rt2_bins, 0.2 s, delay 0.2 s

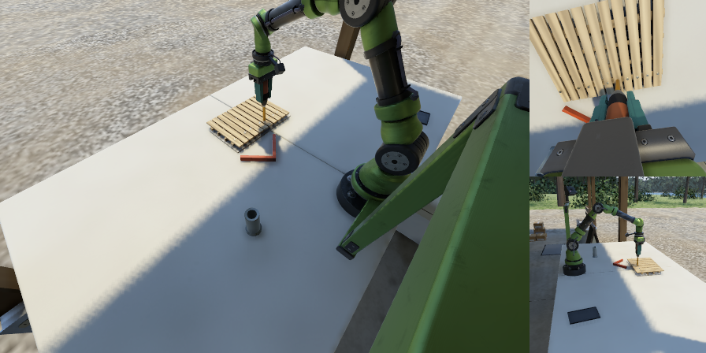R 481 -51 900, 0 -1 -100, -3 -100 1, 33. Camera 29 445 1297, 40 -44 -80, -74 -67 0

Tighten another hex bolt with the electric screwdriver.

0 128 128 127 128 128 128 192
